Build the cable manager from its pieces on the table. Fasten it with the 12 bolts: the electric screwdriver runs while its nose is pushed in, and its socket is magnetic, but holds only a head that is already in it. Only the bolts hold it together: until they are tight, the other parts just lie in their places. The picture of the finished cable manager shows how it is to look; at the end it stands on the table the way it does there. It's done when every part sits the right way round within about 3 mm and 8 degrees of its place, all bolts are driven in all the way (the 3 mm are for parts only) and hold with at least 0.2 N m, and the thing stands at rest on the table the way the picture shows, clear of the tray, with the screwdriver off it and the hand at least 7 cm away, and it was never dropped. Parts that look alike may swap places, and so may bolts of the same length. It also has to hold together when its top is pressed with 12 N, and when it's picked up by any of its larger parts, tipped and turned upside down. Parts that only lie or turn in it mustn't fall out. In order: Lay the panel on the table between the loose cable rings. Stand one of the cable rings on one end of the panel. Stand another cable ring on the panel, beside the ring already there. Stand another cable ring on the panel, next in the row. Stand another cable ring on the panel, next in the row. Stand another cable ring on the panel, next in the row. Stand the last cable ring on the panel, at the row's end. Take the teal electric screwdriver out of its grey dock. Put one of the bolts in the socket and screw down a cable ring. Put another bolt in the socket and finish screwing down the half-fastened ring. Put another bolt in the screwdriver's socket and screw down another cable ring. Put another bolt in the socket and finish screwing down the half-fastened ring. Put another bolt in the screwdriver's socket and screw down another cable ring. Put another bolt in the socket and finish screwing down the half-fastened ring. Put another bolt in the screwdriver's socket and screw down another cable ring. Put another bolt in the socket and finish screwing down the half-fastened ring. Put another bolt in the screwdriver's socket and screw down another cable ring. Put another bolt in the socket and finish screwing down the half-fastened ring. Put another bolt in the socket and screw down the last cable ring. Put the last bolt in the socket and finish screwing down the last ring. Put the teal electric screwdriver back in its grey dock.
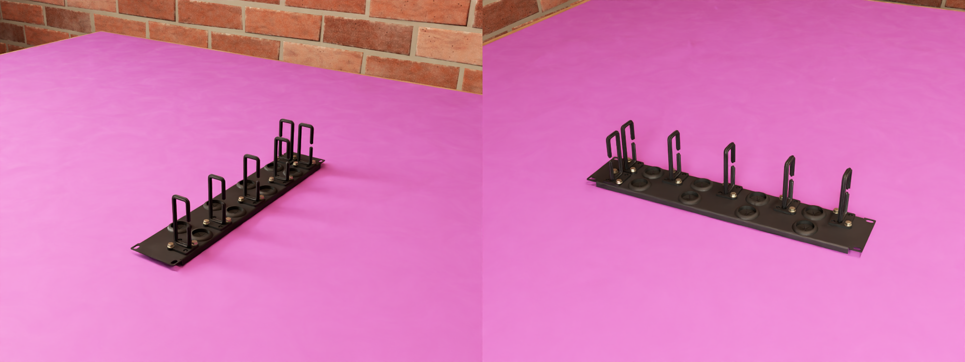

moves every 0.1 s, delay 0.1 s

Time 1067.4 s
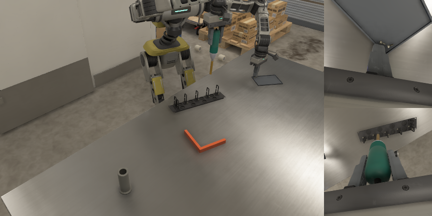C538 R562622520501600500409501459036e495588538 L642703585500600500428499431000e649626654

L504500496
L504500496
L504500495
L504500495
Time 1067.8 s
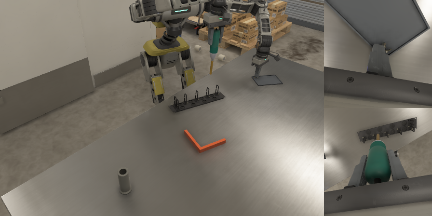C538 R562622520501600500409501459036e495588538 L644704583499600500427499431000e649626652

L504499496
L503498497
L502497498
L500492500
